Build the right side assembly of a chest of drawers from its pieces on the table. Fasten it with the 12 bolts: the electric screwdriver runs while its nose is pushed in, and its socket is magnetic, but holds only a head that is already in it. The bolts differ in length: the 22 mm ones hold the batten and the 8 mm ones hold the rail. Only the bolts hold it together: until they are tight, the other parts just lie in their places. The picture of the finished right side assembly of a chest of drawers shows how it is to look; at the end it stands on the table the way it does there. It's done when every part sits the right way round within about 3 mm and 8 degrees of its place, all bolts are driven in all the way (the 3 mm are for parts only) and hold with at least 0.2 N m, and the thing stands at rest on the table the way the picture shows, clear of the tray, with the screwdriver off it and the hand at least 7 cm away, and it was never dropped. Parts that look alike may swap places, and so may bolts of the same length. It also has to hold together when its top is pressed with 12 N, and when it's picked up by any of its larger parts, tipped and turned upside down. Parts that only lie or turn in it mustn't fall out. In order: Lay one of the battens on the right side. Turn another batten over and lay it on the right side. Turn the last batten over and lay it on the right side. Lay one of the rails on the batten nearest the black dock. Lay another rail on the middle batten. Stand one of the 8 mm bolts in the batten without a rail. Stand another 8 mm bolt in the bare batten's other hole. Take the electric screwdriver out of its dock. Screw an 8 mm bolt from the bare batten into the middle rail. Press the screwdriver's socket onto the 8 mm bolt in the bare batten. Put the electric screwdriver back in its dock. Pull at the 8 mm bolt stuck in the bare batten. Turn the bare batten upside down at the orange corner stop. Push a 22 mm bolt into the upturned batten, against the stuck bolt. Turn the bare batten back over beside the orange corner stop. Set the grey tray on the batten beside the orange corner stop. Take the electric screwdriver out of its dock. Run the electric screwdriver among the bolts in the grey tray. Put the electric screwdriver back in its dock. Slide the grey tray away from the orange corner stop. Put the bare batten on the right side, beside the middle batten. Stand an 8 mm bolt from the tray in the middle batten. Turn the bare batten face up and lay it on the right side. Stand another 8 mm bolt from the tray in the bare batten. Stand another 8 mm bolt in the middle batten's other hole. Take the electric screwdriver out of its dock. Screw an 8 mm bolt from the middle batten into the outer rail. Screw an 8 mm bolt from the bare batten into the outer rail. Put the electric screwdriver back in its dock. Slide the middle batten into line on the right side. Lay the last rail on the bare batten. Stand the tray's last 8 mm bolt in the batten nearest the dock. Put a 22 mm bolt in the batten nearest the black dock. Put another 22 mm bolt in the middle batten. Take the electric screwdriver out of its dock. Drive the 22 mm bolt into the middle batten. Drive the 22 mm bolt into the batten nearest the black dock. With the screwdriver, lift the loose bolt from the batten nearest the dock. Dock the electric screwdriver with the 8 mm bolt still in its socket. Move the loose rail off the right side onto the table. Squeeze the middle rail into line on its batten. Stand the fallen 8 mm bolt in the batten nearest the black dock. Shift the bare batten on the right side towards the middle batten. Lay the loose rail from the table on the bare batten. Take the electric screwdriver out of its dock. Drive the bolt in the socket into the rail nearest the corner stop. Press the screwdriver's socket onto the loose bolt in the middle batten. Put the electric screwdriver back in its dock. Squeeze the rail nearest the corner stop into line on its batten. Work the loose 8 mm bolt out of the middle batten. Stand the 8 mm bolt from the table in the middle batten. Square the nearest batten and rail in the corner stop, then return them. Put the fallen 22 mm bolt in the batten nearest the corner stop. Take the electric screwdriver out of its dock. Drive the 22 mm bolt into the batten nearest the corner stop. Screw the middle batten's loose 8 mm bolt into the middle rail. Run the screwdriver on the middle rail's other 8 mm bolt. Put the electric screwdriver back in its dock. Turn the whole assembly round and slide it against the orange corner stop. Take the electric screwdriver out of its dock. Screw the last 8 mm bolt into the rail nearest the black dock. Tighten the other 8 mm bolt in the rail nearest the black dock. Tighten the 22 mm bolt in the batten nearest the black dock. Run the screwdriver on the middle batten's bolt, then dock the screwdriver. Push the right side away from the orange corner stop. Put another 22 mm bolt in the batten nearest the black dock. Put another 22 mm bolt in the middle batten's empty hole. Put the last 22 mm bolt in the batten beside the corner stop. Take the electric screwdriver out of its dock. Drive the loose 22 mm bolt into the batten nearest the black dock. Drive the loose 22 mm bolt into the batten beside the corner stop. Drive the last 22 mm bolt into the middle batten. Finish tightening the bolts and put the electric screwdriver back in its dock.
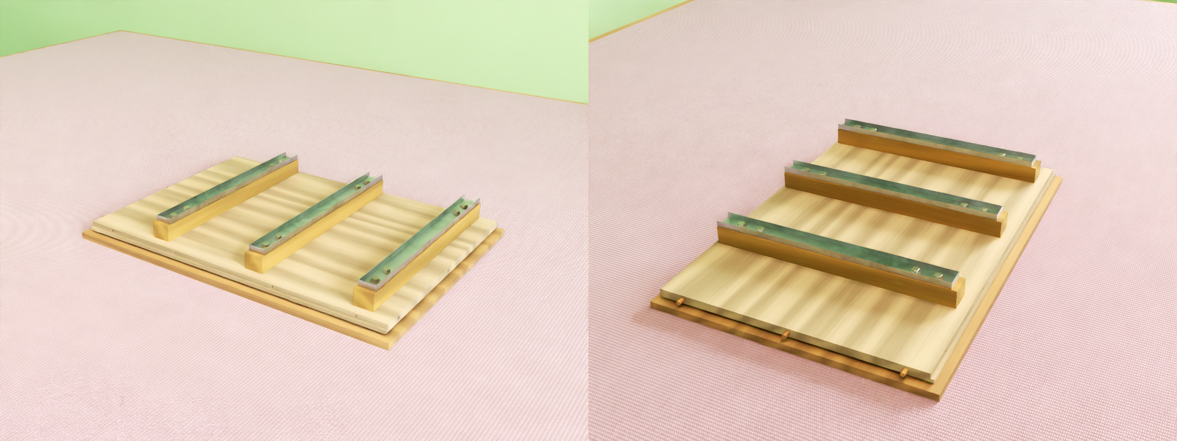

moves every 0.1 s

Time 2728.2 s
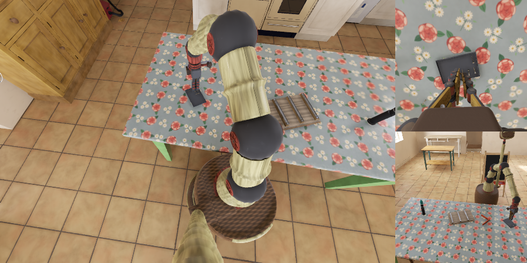C566 R498694411500600502479498598006e521559332

R544497480499519500500
R549498479499521500500
R550499479500521499500
R549499479500521499500
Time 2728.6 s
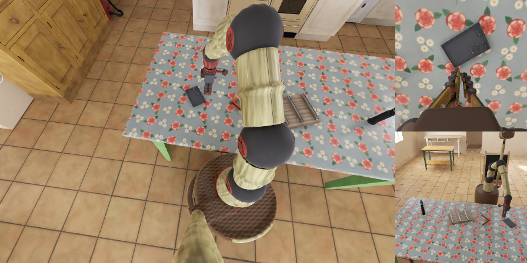C566 R518694403499600502509498600006e530553327

R548500478500521499500
R548500478500521499500
R548499478499521499500
R548499478499521499500
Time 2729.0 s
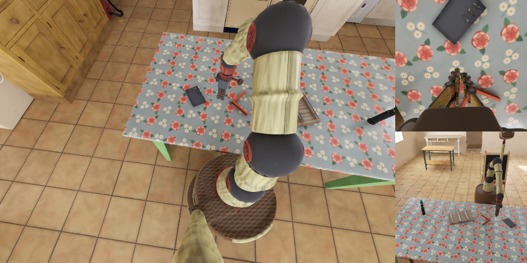C566 R538694394500600501540499592006e539550321

R548498477500521499500
R547498476500521499500
R546499478500521499500
R545500480499520499500
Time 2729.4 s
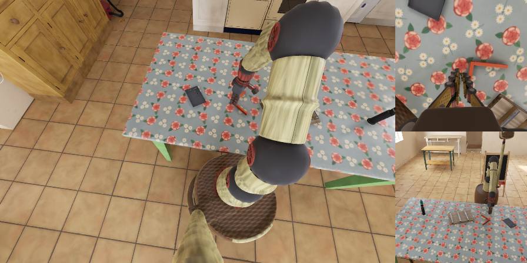C566 R558694385500600502566499575006e548547316

R542503481499518499500
R537506483500516499500
R528510486500512499500
R519512490500508499500
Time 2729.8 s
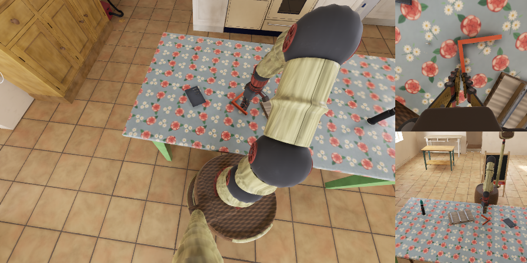C566 R573698379500600501580499559006e555547314

R509514494499504499500
R503513498
R500509499
R499505499
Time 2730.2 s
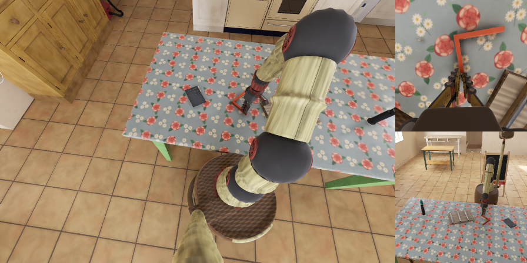C566 R574704378500600500582499558006e557550317

R500502499501500500500
hold
hold
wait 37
R499500499
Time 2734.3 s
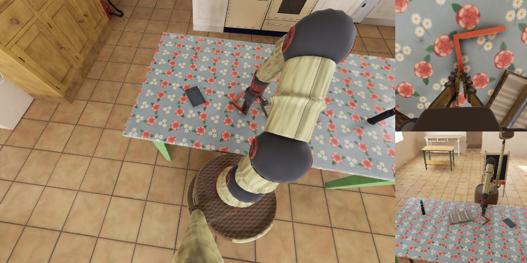C566 R575704378500600501582499558006e557551318

R500501499
R500502498
R500502498
R499502498
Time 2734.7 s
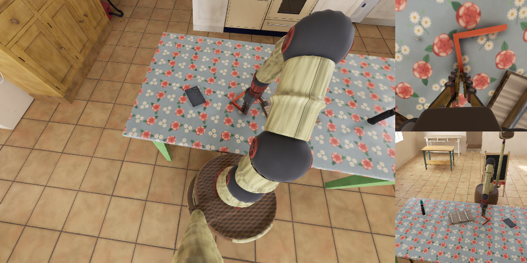C566 R575706378500600501582499558006e557551318

R499501499
hold
R500499499
R500499499
R499499499500500500514
R499498499500500500506
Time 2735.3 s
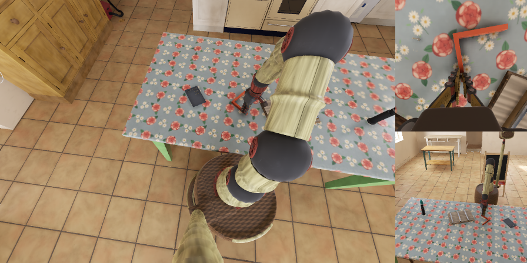C566 R575707378500600501582499558006e557552319

hold
hold
hold
R500499499
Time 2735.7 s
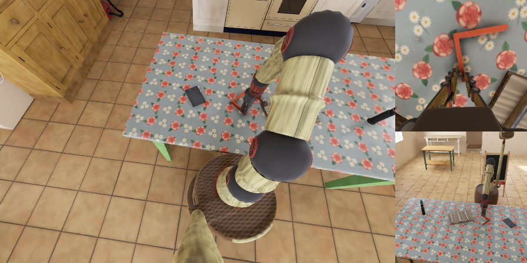C566 R575706378500600501582499558015e558552319

hold
hold
hold
R500496499
R499494499498500498500
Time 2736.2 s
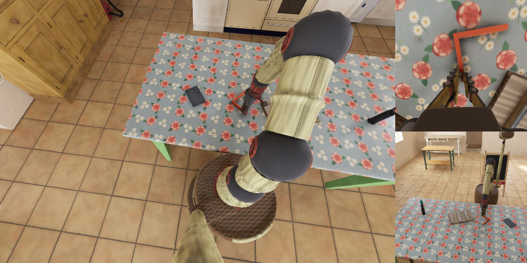C566 R575707378500600501582499558012e558552319

R499493500495499496500
R498494501491498493500
R498494501486497490500
R497494502482496487500
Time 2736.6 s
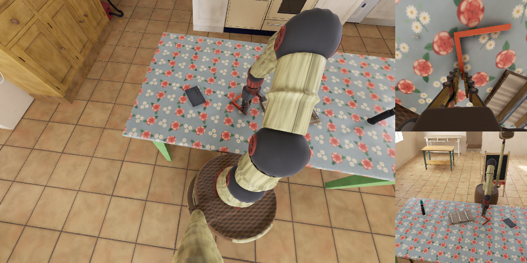C566 R574704379510599488580499560012e554553324

R497495503479496484500
R496497503478496482500
R496498502478496481500
R497499501478496480500
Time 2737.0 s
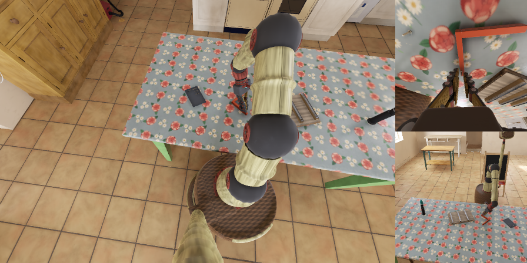C566 R573703380534585460576499565012e546564339

R497500501478497480500
R497501501478497480500
R498503501478498480500
R498504500479499481500
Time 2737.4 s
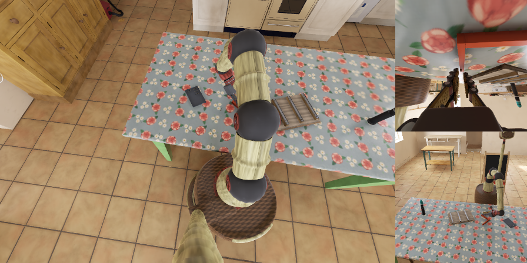C566 R572704381556556439574499568012e537585355

R499504499482500484500
R500502498487500487500
R500501498491500491500
R499500498495500495500
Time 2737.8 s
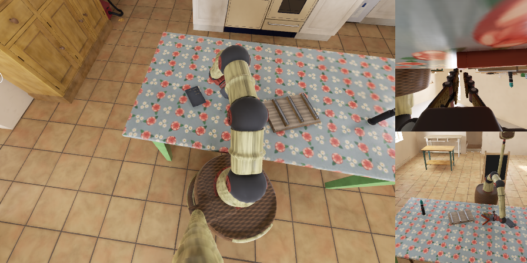C567 R572706380565531430574499568012e533603362

hold
hold
hold
hold
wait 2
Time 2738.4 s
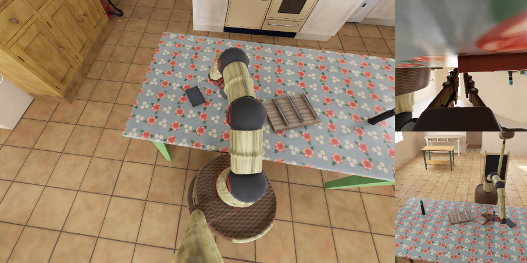C567 R572707380565529430574499568012e533604363

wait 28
R500499499
R501500500
R501501500
R500502499
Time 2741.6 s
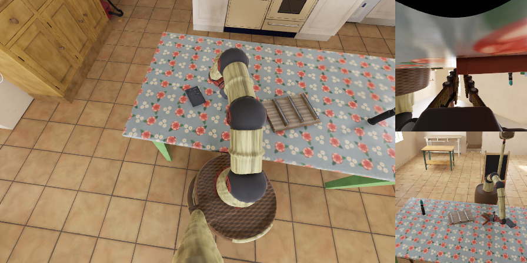C567 R572707381565529430574499568012e533605363

hold
R499500499
hold
R500499499
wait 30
R500498499500500500488
hold
hold
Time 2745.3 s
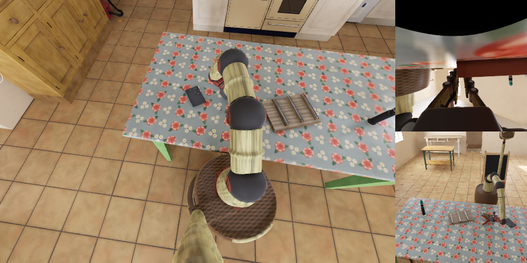C567 R572708381565529430574499568012e533606364

hold
hold
hold
hold
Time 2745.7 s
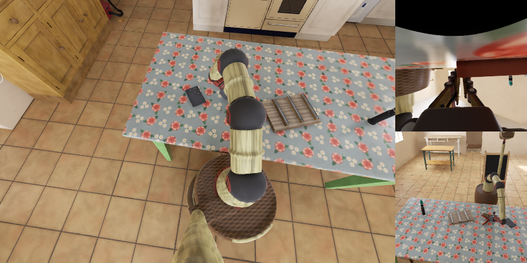C567 R572708381565529430574499568006e533606364

hold
hold
hold
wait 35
R499495499
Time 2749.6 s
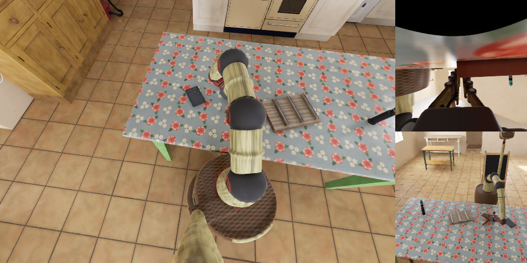C567 R572708381565529430574499568006e533606364

R499491499
R499485499
R500480499
R501474499
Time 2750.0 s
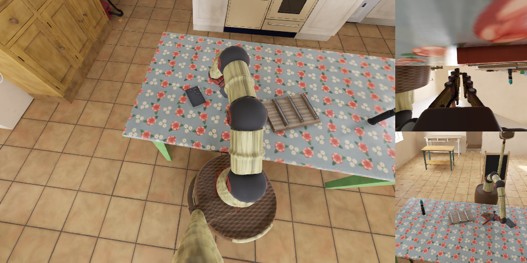C567 R572704380565529430574499568006e533601362

R505473498501500501500
R511476498503500503500
R520481497505500505500
R530486495508500507500
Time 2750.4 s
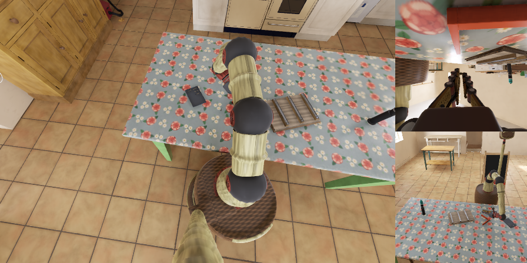C567 R577693380564534431573499568006e537590358

R540490494511500510500
R547493495514500512500
R550494495515499513500
R551496494515499513500
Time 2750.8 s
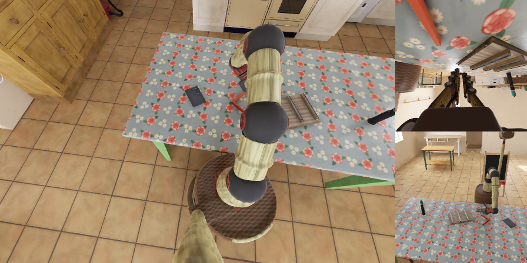C567 R596691378556556439574499568006e550575349

R550496493515499513500
R550496493515500513500
R550496492516500512500
R550497491515499512500
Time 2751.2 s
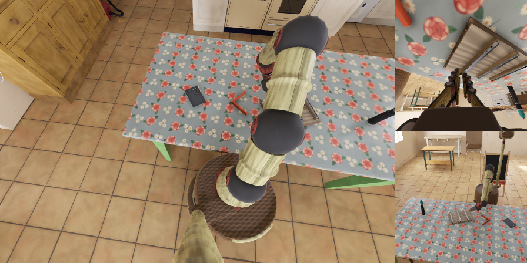C566 R617690376543578454574499567006e564563336

R550498491515499512500
R550499491515500513500
R551498492515500513500
R550497492515499512500
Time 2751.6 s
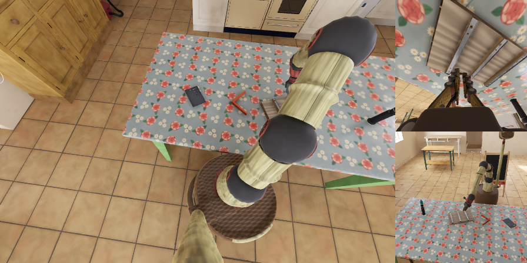C566 R639690373527592472574499568006e579558324

R550497491516500512500
R550498491516500512500
R551499491515500512500
R551499492515500512500
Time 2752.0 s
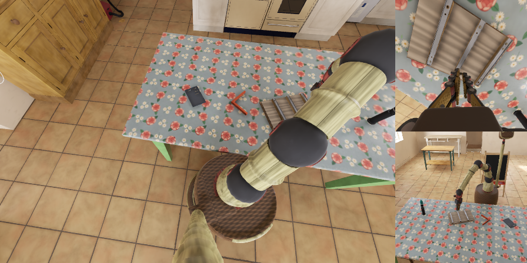C566 R661690370509599494574498567006e594559315

R548501493514500512500
R544503493513500510500
R536506493511500508500
R526508495509500506500
